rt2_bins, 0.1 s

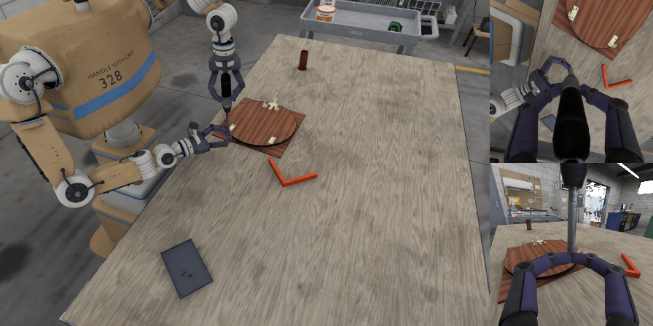R 409 81 128, 60 80 0, 80 -60 0, 0, tips 0 -7 130, 0 5 131. L 406 79 267, 4 -4 -100, 90 45 2, 23, tips 0 20 146, 0 -20 146. Base. Camera 762 -677 824, -25 65 -71, 93 37 1

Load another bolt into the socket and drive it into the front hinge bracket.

0 128 128 128 128 127 141 255 128 128 128 128 128 128 129 128 128 128 128 128 238 128 128 128 128 128 128 128 128 128
